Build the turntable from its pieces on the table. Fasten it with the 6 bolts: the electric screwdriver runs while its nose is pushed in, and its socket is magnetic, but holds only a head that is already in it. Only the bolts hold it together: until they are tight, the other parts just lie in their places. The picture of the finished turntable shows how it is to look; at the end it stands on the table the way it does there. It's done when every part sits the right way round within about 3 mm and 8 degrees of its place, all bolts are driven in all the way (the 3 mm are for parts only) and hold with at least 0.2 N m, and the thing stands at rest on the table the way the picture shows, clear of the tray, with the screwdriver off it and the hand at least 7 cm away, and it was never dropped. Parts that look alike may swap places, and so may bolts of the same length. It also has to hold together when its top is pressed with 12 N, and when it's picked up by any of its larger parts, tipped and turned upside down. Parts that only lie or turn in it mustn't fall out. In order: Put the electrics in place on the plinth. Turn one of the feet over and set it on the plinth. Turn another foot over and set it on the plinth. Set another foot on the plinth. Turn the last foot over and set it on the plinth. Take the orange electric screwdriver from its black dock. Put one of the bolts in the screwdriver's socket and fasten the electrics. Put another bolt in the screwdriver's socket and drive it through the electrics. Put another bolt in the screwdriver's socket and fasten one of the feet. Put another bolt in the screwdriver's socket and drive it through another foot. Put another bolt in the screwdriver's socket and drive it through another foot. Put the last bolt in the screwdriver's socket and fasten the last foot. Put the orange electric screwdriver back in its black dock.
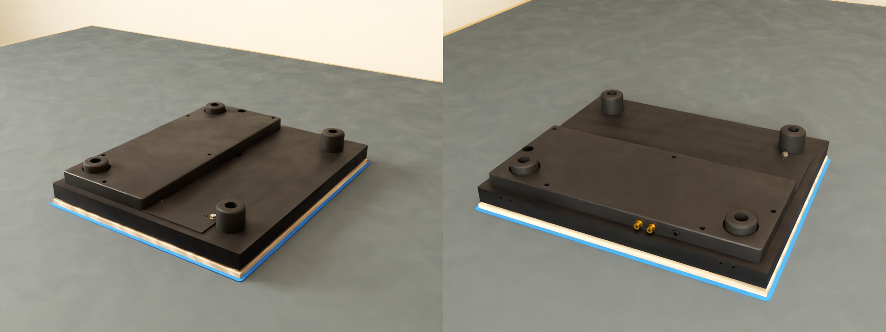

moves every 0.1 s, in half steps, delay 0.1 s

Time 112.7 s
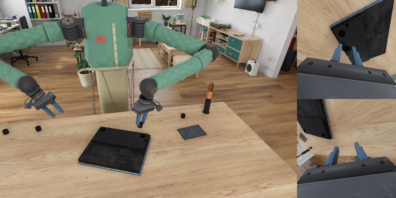C531 R371658466545589502411545501049e246583537 L492661451487599499426489434028e590587536

R410544521497504535500 L514518504504500482500
R410542523497504535500 L507510502502500489500
R408540521499504532500
R405540520499504532500 L503498501499500498500
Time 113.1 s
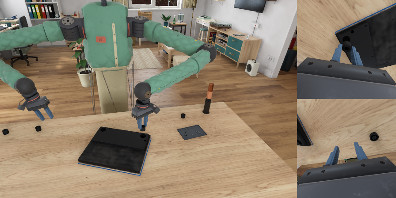C531 R352668470523597500403523503047e242581544 L494665451499600501425500434028e588587533

R417534518498502530500
R436528518498502526500
R458520513500502517500
R475512509500502511500
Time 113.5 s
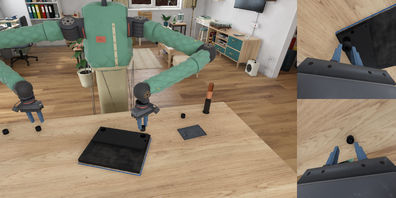C531 R336675474504600499400504505047e240579548 L494665451499600501425500434028e588587533

R489504506
hold
hold
hold
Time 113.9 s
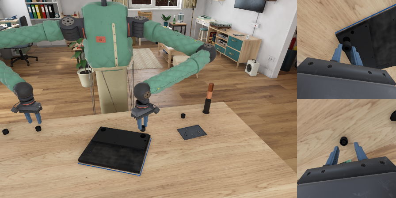C531 R334677474501600499400501506047e240579548 L494665451499600501425500434028e588587533

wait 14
L501500504
L501506504
L503518503
L503532501
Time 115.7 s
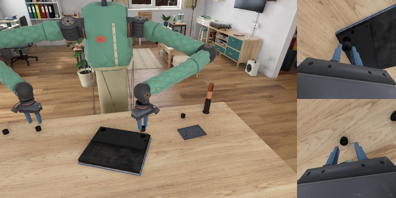C531 R334677475501600498400501506047e240579548 L494667451499600501425500434028e588588533

L501536502
L501534502e488516489
Re505500485 L501526502
L501512502
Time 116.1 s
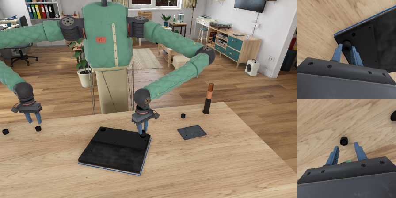C531 R334677474501600499400501506047e240579548 L494675451499600501425500434028e587591533

L499504504
hold
L501498502
hold
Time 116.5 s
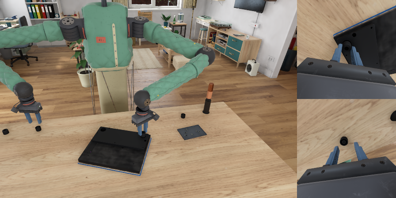C531 R334677475501600498400501506047e240579548 L494675451499600501425500434028e587592533

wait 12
L501498504
L501500504
L501502504
L501502502
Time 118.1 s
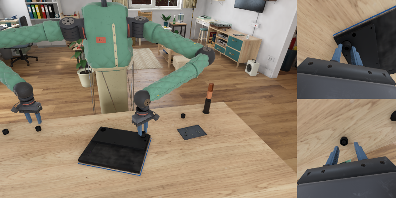C531 R334677474501600499400501506047e240579548 L494676451499600501425500434028e587592533

L501504502
L501506502
L501498502
hold
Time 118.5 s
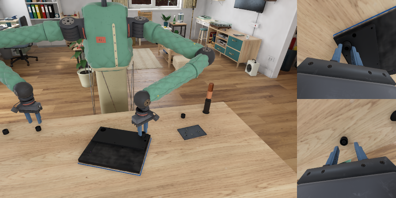C531 R334677475501600498400501506047e240579548 L494676451500600501425500434028e586592533

hold
hold
hold
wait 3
L501496504
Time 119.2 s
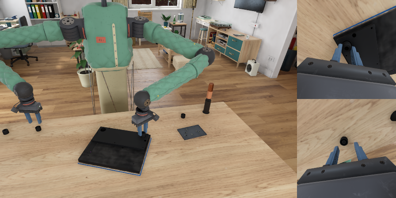C531 R334677474501600498400501506047e240579548 L494676451499600501425500434028e587592533

L501492504
L501488502
hold
hold
hold
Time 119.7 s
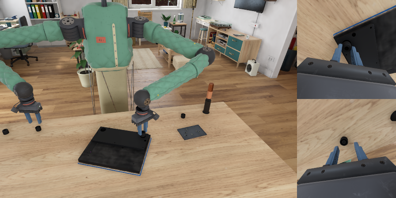C531 R334677474501600499400501506047e240579548 L494675451499600501425500434028e587592533

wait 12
L501498502499500498500
L501498502497500497500
L501500502494500496500
L503500501494500496500
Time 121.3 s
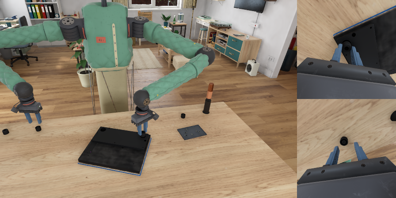C531 R334677474501600499400501506047e240579548 L494675451501600500425500434028e587592532

L503500501496500495500
L503502501496500495500
L501502502
L501504504
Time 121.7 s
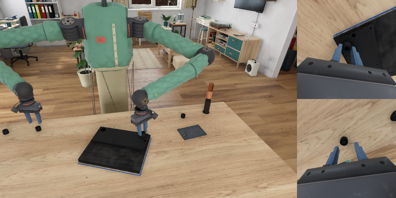C531 R334677474501600499400501506047e240579548 L494676451505600497425501434028e586592532

L503504503
L503506501
L501506502
L501508502
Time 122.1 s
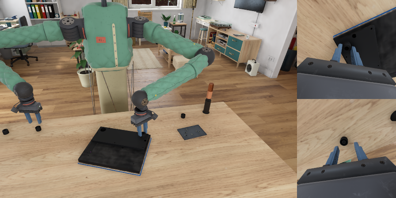C531 R334677474501600498400501506047e240579548 L494678451505600497425501434028e586592532

L501508502
L501508502
hold
L501502504
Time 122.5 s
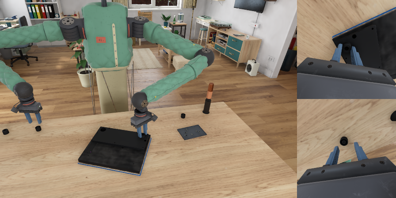C531 R334677474501600499400501506047e240579548 L494679451505600497425501434028e585594532

hold
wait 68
L501498502
hold
L501496502500500500514
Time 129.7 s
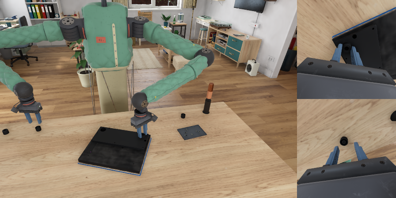C531 R334677474501600499400501506047e240579548 L494679451505600497425501434028e586594532

hold
hold
hold
L501496502
R503502501 L501490502
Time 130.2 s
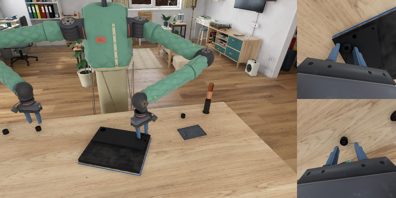C531 R334677474501600499400501506047e240579548 L494679451505600497425501434042e585594532

R506510498 L501478502
R509518497 L501462502
R511524496 L501456502e499480492
R509526497 L503462501
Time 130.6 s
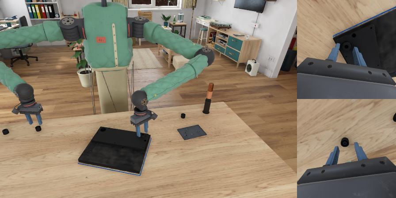C531 R335680474501600498400501506047e241581545 L493674451505600496425501434042e586590532

R506522498 L501478502
R503518501 L501488502
R501516504
R501510504
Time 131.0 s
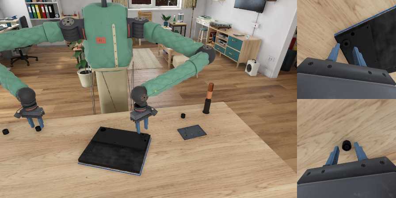C531 R336685473501600499400501506047e242583544 L493670451505600496425501434042e587589532

R501504502
hold
hold
R501496502500500500460
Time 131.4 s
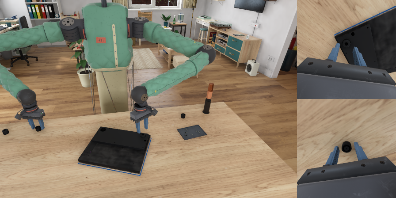C531 R336687473501600499400501506047e242584543 L493670451505600497425501434042e587589532

R501496502500500500460
R501496502500500500460
R501496504500500500469
hold
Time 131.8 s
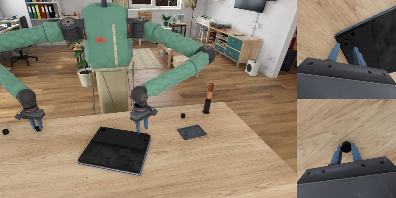C531 R336686473501600499400501506028e242583544 L493670451505600497425501434042e587589532

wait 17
R501492502 L499496503499500503500
R503486501 L496494501498500507500
R506476500499500498500 L490492501497500516500
R516466499501500496500 L485488501495502523500
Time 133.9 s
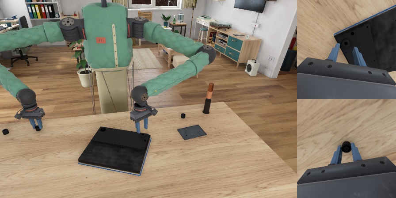C531 R336685473501600499400501506028e242583544 L493670451501600496425498434042e588590534

R533460497504502488500 L479484501495502529500
R552458492506504481500 L476480498495500535500
R574462487510504473500e518506462 L473478497494500538500e514520529
R589468482510504469500 L475478496492502539500
